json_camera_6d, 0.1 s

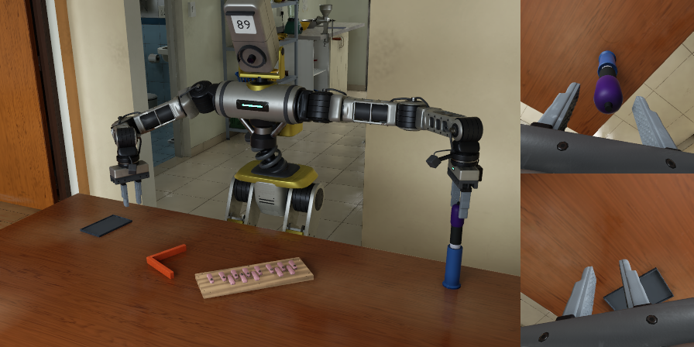R -404 87 1894, 2 94 33, -84 20 -51, 30. L 512 88 1547, 1 94 33, 4 -33 94, 66. Base. Camera 829, -2 -94 -33
{"right": {"position": [-0.404, 0.087, 1.894], "rotation": [0.548, 0.262, -0.794, -0.836, 0.199, -0.511], "gripper": 0.030}, "left": {"position": [0.512, 0.088, 1.547], "rotation": [-0.999, -0.001, 0.037, 0.035, -0.330, 0.943], "gripper": 0.066}, "base": [0.000, 0.000, 0.000]}

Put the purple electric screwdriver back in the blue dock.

{"right": {"position": [-0.404, 0.087, 1.895], "rotation": [0.548, 0.261, -0.794, -0.836, 0.199, -0.511], "gripper": 0.030}, "left": {"position": [0.512, 0.052, 1.534], "rotation": [-0.999, 0.001, 0.037, 0.034, -0.331, 0.943], "gripper": 0.066}, "base": [0.000, 0.000, 0.000]}
